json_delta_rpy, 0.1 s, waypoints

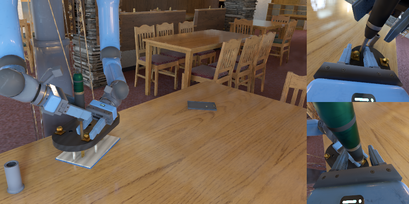R 525 -108 212, 8 85 -52, 99 -15 -8, 62. L 522 -100 129, 46 -81 -36, -83 -54 14, 38. Base. Camera 1291 -403 573, -74 55 -38, 58 81 3

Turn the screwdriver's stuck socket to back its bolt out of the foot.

{"right": {"position": {"x": -0.6, "y": -0.1, "z": -0.6}, "rotation": {"roll": 0.8, "pitch": -0.3, "yaw": 0.0}}, "left": {"position": {"x": 1.3, "y": -2.4, "z": -1.8}, "rotation": {"roll": 0.2, "pitch": -0.2, "yaw": 0.1}}, "base": {"forward": -0.1, "left": 0.2, "turn_left": 0.0}}
